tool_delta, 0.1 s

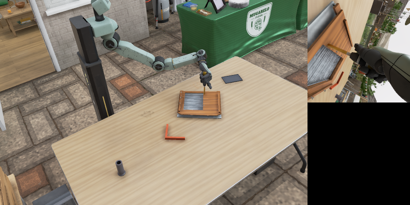R 221 1172 1617, -63 37 -69, 75 6 -65, 0, tips 80 114 95, 28 39 86, 6 37 70, -15 36 61. Base. Camera 1331, -6 63 78, 100 10 0

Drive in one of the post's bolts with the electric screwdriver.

R490499495500498500501t499500501i501500497m500503499r500503498
